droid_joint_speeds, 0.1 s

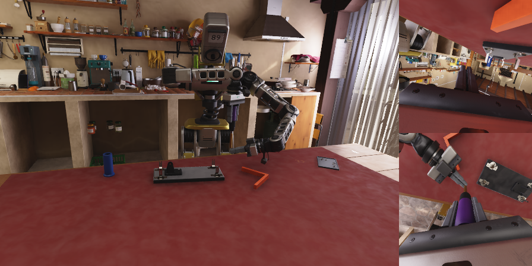R joints 97 1 -86 87 -83 94 46, 382 78 1008, 0 0 -100, 65 -76 0, 30. L joints 45 44 -69 80 137 -72 78, 385 90 849, -32 -89 -31, 94 -34 0, 2. Torso joints 404. Base. Camera 1499 -140 1274, -96 6 -29, 5 100 3

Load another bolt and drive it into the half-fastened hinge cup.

[0.00, 0.00, 0.00, 0.00, 0.00, 0.00, 0.00, 1.00, 0.00, 0.00, 0.00, 0.00, 0.00, 0.00, 0.00, 1.00, 0.000, 0.000, 0.000, 0.00]
